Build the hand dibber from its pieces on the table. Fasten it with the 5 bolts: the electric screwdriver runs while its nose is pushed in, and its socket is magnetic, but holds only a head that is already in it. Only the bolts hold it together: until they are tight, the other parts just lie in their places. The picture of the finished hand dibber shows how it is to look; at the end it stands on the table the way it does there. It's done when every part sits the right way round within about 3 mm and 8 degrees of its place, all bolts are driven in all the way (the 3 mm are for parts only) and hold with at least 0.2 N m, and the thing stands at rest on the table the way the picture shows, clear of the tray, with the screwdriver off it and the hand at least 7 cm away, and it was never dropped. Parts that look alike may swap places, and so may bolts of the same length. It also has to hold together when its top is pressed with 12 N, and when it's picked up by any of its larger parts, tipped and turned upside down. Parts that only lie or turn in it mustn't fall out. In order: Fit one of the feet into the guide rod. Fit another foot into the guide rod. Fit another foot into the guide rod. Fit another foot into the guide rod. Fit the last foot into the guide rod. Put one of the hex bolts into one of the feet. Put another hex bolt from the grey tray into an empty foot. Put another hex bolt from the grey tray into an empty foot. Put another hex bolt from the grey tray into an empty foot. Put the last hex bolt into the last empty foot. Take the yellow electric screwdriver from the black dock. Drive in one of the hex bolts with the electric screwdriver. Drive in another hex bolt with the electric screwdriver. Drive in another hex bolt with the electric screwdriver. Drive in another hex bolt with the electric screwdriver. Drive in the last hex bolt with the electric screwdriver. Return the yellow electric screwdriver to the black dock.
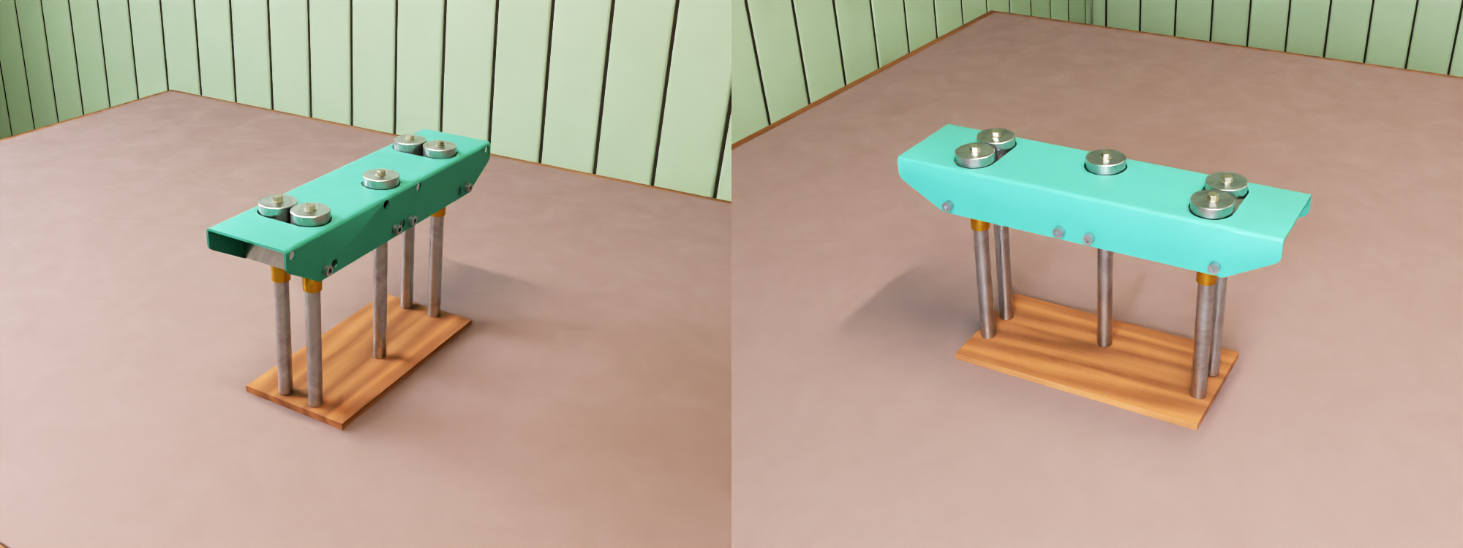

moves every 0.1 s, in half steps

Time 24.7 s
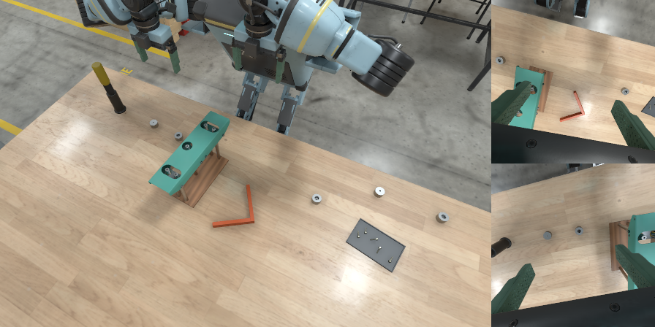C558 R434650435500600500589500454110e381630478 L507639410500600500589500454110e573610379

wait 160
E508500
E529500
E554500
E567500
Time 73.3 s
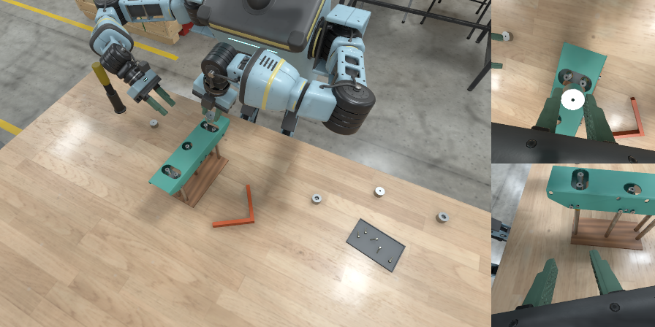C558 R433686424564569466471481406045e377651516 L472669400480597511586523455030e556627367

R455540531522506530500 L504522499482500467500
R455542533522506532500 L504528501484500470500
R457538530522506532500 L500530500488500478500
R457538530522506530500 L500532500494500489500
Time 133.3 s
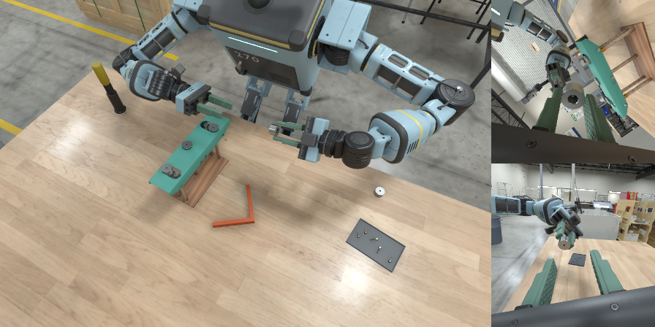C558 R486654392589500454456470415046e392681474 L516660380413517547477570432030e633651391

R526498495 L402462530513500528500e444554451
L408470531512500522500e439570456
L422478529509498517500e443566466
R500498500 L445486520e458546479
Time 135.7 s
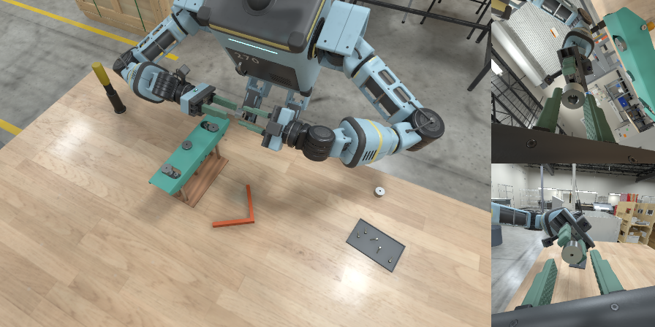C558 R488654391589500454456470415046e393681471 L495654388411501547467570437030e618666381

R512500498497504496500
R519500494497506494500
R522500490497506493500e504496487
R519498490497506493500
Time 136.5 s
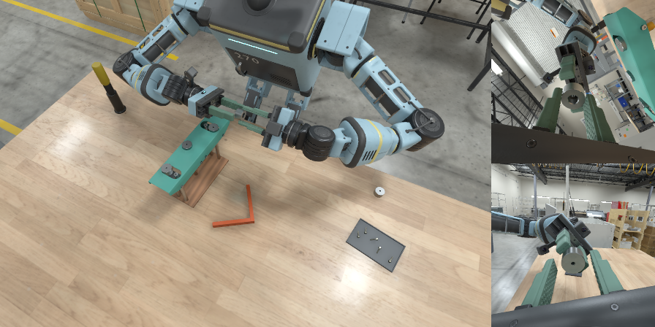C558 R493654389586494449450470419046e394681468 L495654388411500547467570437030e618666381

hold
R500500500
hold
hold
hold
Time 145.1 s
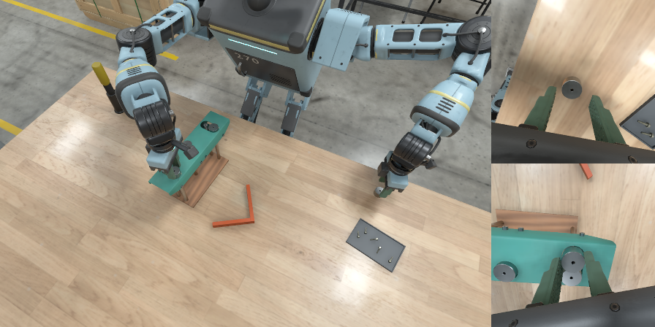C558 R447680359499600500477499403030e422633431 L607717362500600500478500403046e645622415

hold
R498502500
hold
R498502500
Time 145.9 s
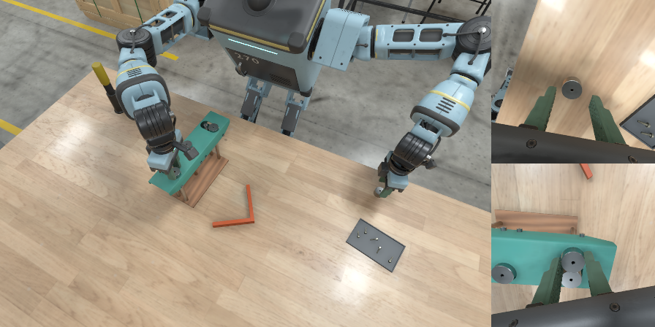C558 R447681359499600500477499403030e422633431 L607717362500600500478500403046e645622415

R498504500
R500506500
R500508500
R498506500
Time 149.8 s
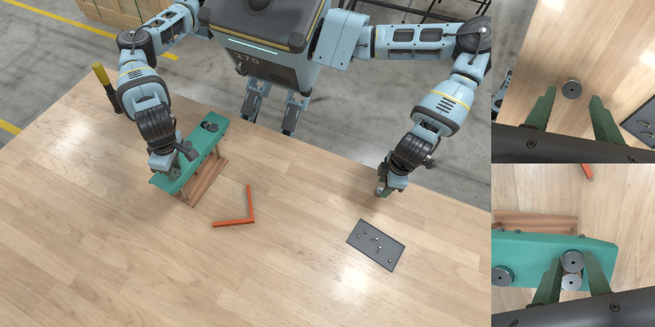C558 R447683359499600499477499403030e422634431 L607717362500600500478500403046e645622415

L500518500
L500528500
L498528502
L500520502498500498500
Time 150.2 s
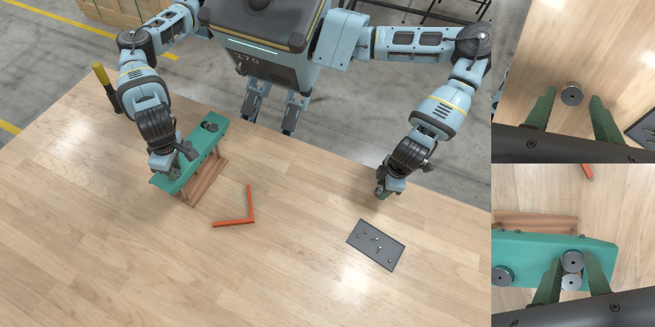C558 R447683359499600499477499403030e422634431 L607722362500600500478500403046e645624414

L500510500
L498504500500500500500
hold
L500500500500500500469
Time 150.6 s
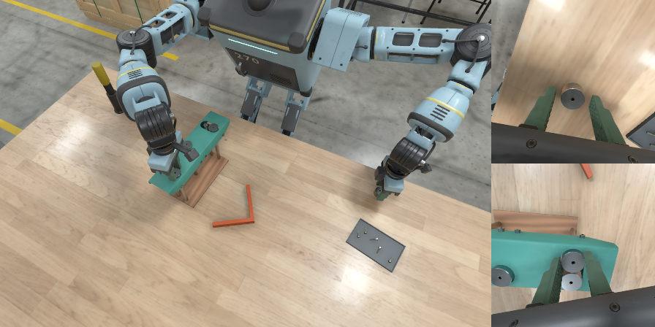C558 R447683359499600499477499403030e422634431 L607723362500600500478500402046e645625413

hold
hold
hold
hold
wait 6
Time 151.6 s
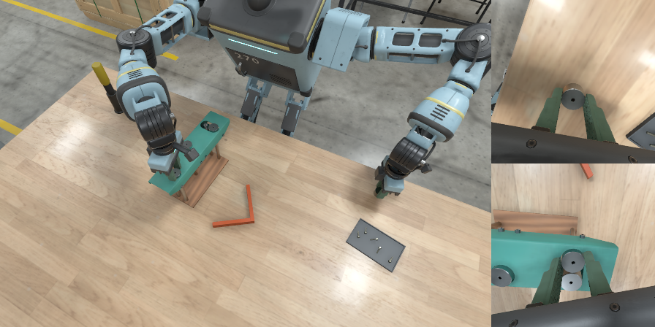C558 R447683359499600499477499403030e422634431 L607723362501600500478500403030e645625413

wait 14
R498504500502500500515
R498504500502500500510
hold
hold
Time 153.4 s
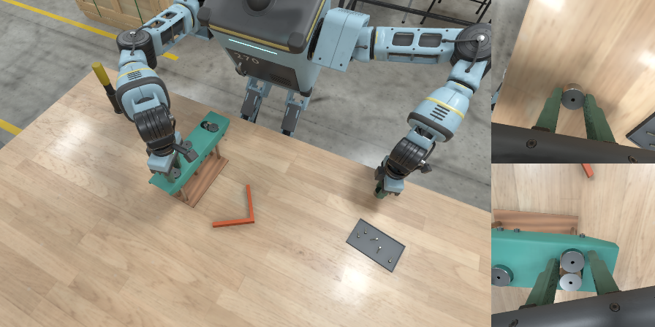C558 R447683359500600500477500403040e422634431 L607723362501600500478500403030e645625413

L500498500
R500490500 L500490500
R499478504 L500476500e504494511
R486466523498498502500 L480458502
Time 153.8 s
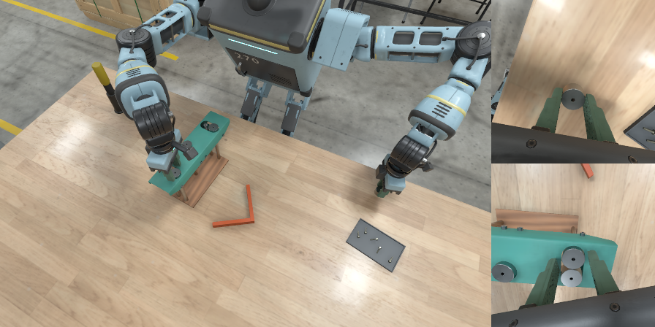C558 R447680359499600500478500403040e422633431 L607720362501600500478500402030e645624414

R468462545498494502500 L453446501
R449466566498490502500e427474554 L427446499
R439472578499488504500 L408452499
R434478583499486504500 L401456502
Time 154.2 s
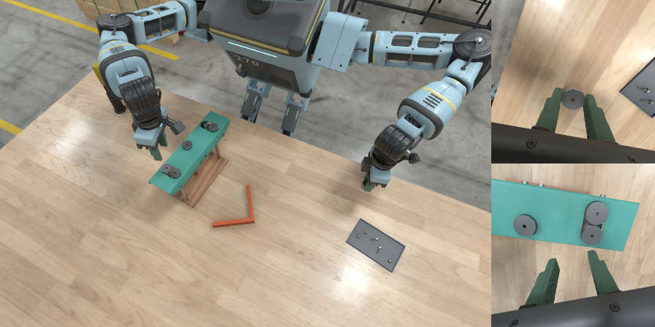C558 R436673374496600498485498401040e407628442 L590709362501600499478500403030e645628412

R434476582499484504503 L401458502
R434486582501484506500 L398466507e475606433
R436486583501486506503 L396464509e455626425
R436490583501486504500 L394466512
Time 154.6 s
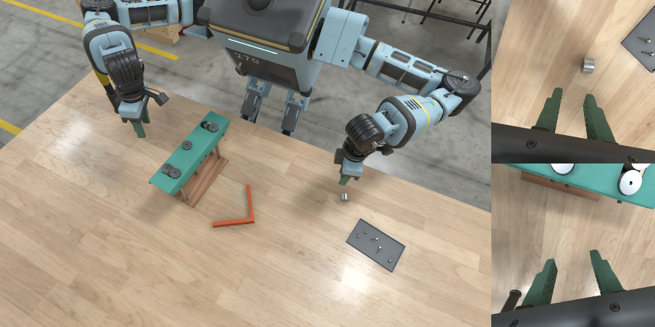C558 R422670391492600497496496400046e393625459 L568701364500600499478499402023e640649399

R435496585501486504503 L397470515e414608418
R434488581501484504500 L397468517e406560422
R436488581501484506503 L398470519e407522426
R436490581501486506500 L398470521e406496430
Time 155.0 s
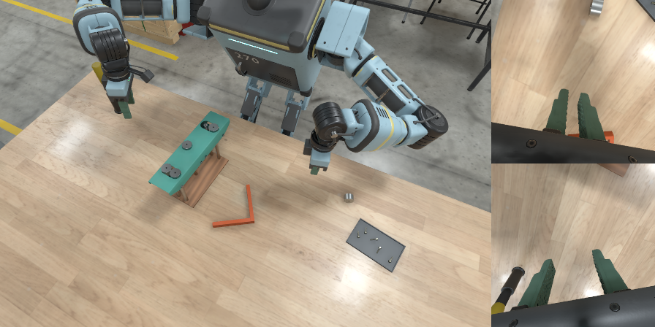C558 R408668409489599495508496400052e383626478 L546694368500600499478499402015e620665382

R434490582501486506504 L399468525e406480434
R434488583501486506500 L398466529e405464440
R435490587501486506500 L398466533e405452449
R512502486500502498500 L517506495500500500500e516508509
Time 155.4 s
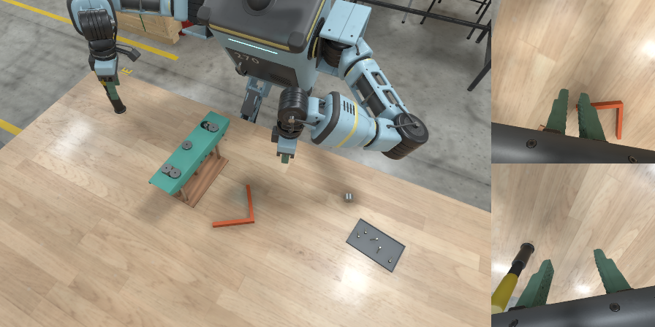C558 R394666426486599494517496402056e378629499 L526687374500600499477499403015e599658369

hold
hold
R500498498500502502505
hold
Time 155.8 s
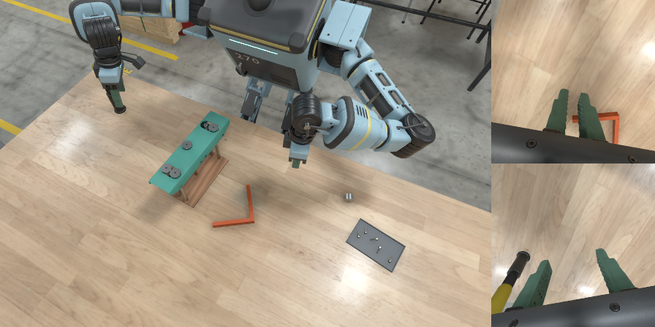C558 R400667419487599495514497401061e379628491 L535690371501600499478499402015e607662373

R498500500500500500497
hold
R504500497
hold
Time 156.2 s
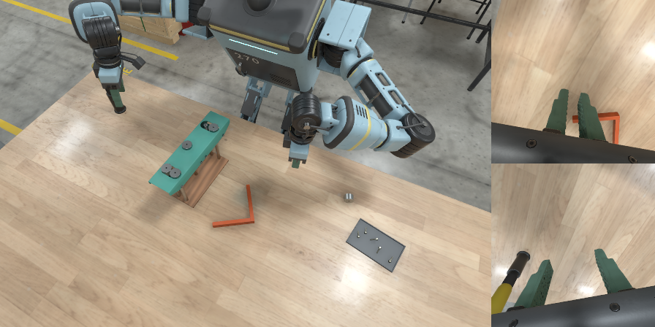C558 R400667418487599495514497401058e379628491 L535690371501600499478499402015e607662373

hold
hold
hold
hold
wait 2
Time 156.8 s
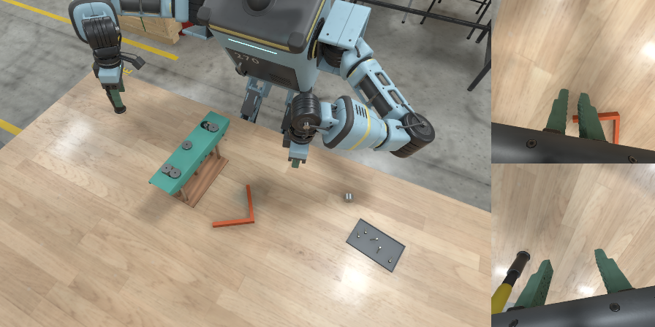C558 R400667418487599495514497401058e379628491 L535690371501600499478499402015e607662373

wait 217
R498500502 L502500500
R492498512500498500500 L511504496500502500500
R482496524500494500500 L521508494502508500500e527486511
R467492543498486500500 L529510491506518499500e537478515
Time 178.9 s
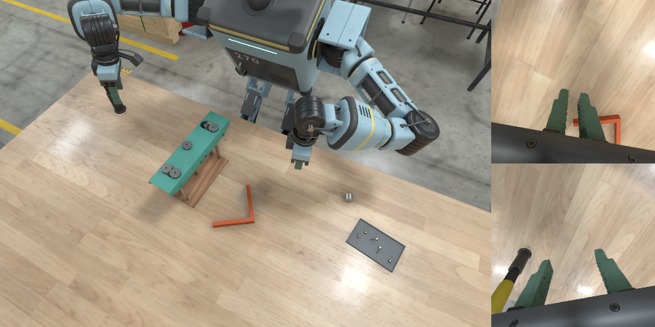C558 R398666422487599494517497402058e378629494 L538691370501600500474501403015e610661374

R453490562498476502500 L532510488508526501500
R441490574499470504500 L536514487510532500500
R433488580499466506500 L538514487510536500500
R434488582501466506500 L540514484511538502500
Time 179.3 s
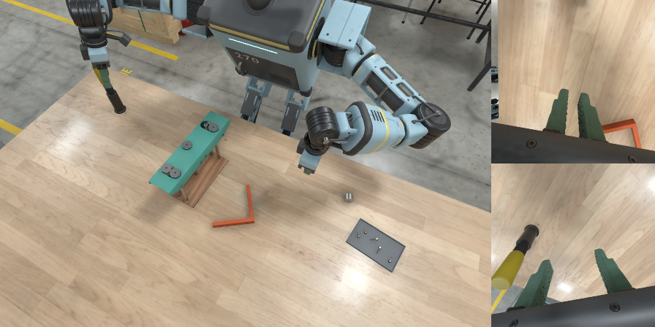C558 R385664438486598490539496408058e377633513 L546694367502600508451507413015e617658378

R436490581501466506500 L540514484511538502507
R436496581501466506500 L540516484511536502500
R438500581499466506500 L538516485511536502509
R443508576499470506500 L537516483513538504500
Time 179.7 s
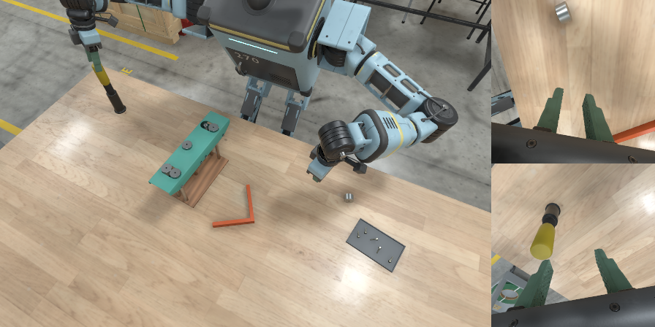C558 R371663455485598485561498421058e381639532 L554698363503599515429513431028e623657382

R451514564501476506500 L538514485513538506506
R469520540503486504500 L540514484511536506500
R487522519 L539516482511536506506
R497514505 L540518484511536506500
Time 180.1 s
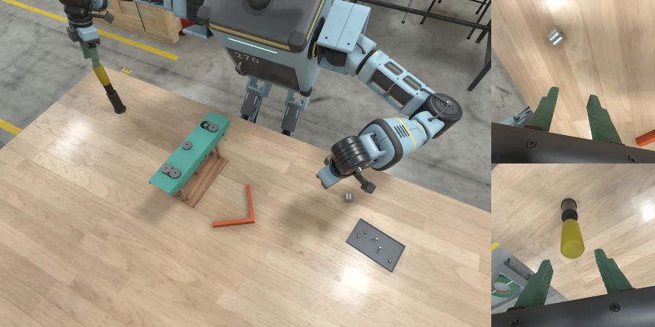C558 R366667463484598485568500426058e385643542 L563701360504597524413515454040e626657385

L536518487512536508506
L536518487512536508500
L538520487512536508500
L538520487512534510500
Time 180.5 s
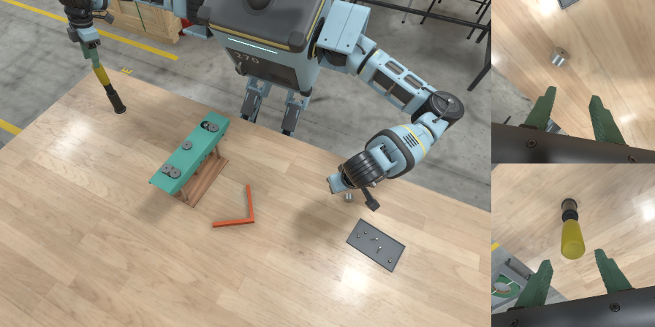C558 R366667463484598485567500426058e385643542 L571705357505595531403512480046e628657387

L536522487512534510500
L532526486512536512500
L528530489512534512500
L525536491510532512500
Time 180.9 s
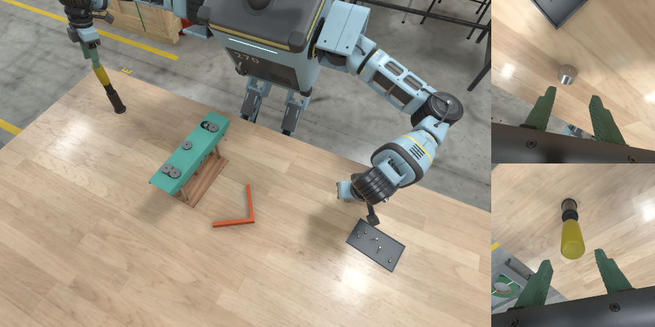C558 R366667463484598485567500426058e385643542 L577711355506592539400504506046e629658388

L521538492508526511500
L511536496505516505500
L504530499
L502516500
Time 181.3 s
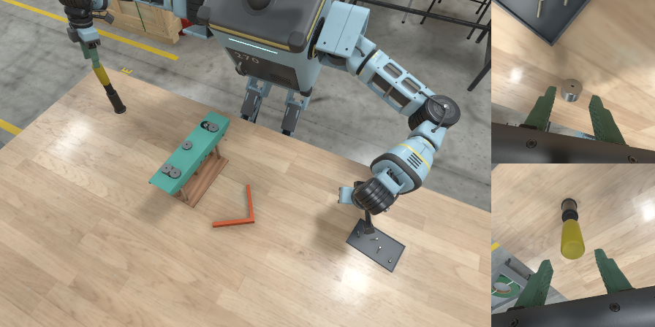C558 R366667463484598485567500426058e385643542 L580718354507591542401500516046e628660388

hold
L500500500
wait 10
L500504500
L500510500
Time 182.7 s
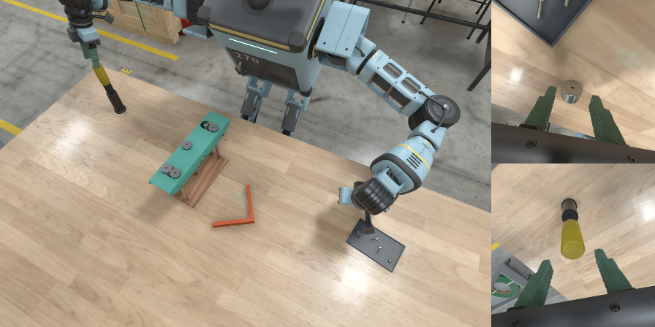C558 R366667463484598485567500426058e385643542 L580718354507591541401500516046e628661388

L500520500e499500496
L500528500
R500500500 L500524500
L500516500
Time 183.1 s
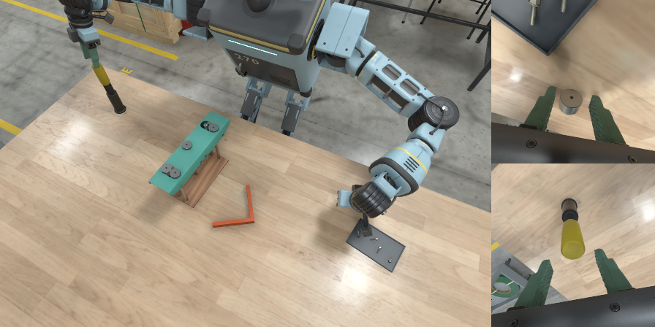C558 R366667463484598485567500426058e384644541 L580723354507591541401500516046e628661387

L500510500
hold
hold
L500500500500500500469
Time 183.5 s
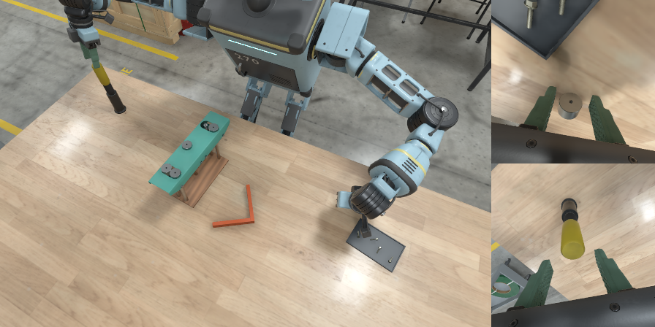C558 R366667463484598485567500426058e384644541 L580724354507591541401500516046e628662387

hold
hold
hold
hold
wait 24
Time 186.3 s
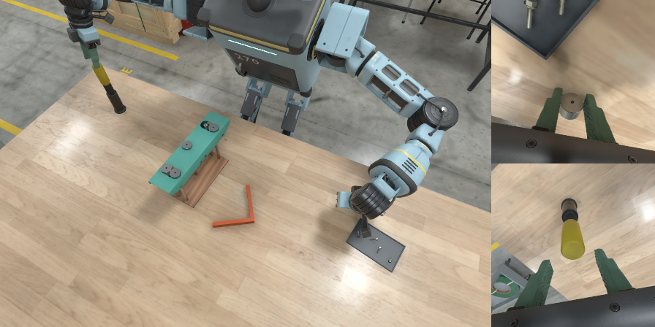C558 R366667463484598485567500426058e384644541 L580724354507591541401500516030e628662387

L500494500
L500482502
L485462507501504506500
L464444517501510514500
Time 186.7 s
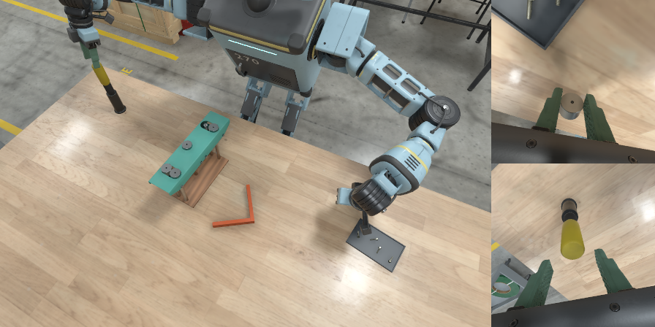C558 R366667463484598485567500426058e384644541 L577719355505591541402497518030e628661387

L449442522500516522500
L442450525499518529500
L436458528500520533500
L434460529498522533500
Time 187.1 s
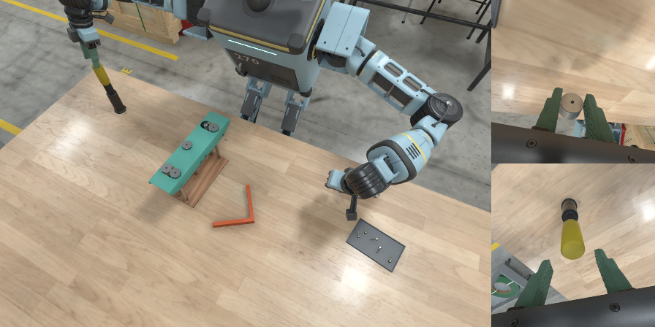C558 R366667463484598485567500426058e384644541 L565708361491591541408477532030e629659388

L433462531496520531500
L434462531496520531500
L434462531494520534500e497494496
L433462531494520534500
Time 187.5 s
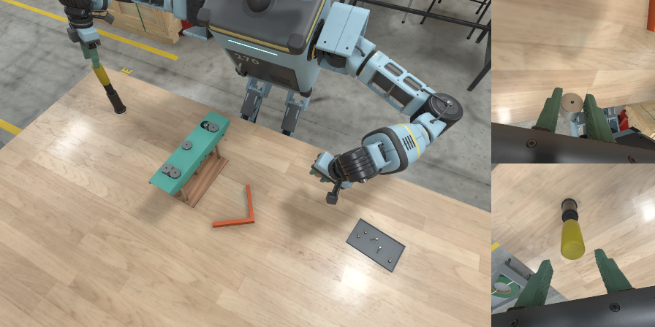C558 R366667463484598485567500426058e384644541 L550700367476589539422459546030e628658387

L430462529492520532500
L430466529489520530500
L430466529487520531500
L430466529488518533500
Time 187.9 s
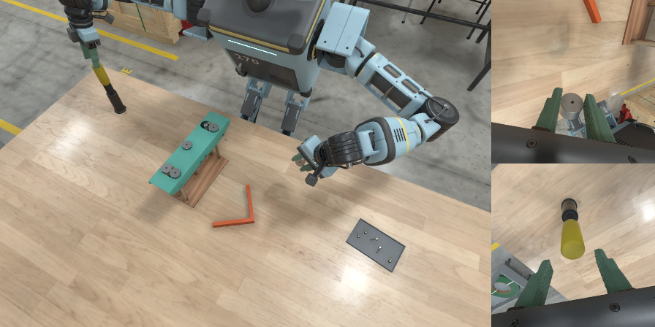C558 R366667463484598485567500426058e384644541 L535693374462585536441447561030e626660385

L428466530487518531500
L430466529485518531500e479508486
L430466527483518532500
L430464527483516532500
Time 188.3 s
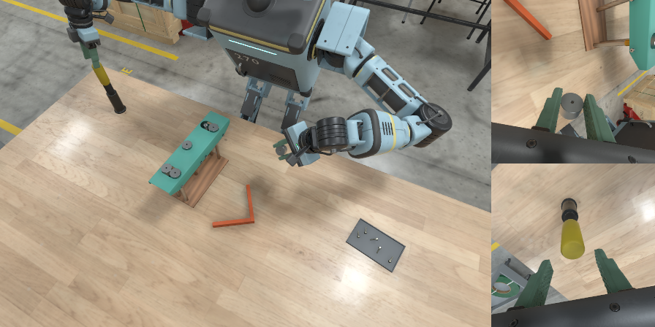C558 R366667463484598485567500426058e384644541 L520686380448579533463444574030e621662382

L432464529483516530500
L432466529481516530500
L430468529479516528500
L431468531479514528500e460514481
